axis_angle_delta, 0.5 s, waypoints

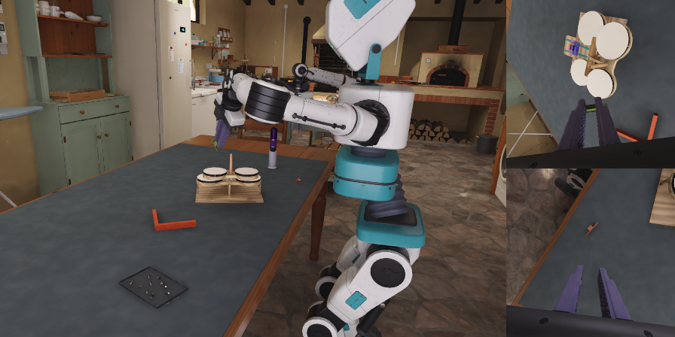R 378 -429 998, 0 0 -100, 90 43 0, 27. L 527 108 1027, 41 -40 -82, -64 51 -57, 17. Base. Camera 24 1240 1311, 30 -91 -29, -94 -33 4

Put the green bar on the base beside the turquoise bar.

right position: 0.0 0.0 0.0; rotation: 0.89 0.43 -0.13 0.1
left position: 3.2 -11.6 -3.6; rotation: -0.54 0.50 0.68 31.7; gripper: 0.1
base: 0.0 0.0 0.0
